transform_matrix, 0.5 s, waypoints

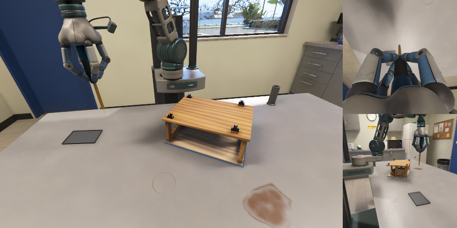R 500 -316 312, 2 0 -100, 58 -82 1, 16, tips 0 -17 154, 17 0 155, 0 18 155, -17 0 155. Base. Camera 1024 -125 448, -86 10 -51, 14 99 -4
matrix: 0.816 0.578 0.021 0.500 0.578 -0.816 0.000 -0.316 0.017 0.012 -1.000 0.312; gripper: 0.016; thumb: 0.000 -0.017 0.154; index: 0.017 0.000 0.155; middle: 0.000 0.018 0.155; ring: -0.017 0.000 0.155
base: 0.000 0.000 0.000

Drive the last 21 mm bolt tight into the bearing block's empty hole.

matrix: 0.422 0.906 0.029 0.569 0.906 -0.422 0.010 -0.139 0.021 0.022 -1.000 0.315; gripper: 0.001; thumb: 0.000 0.001 0.144; index: -0.011 0.001 0.136; middle: 0.002 -0.016 0.128; ring: 0.014 0.001 0.133
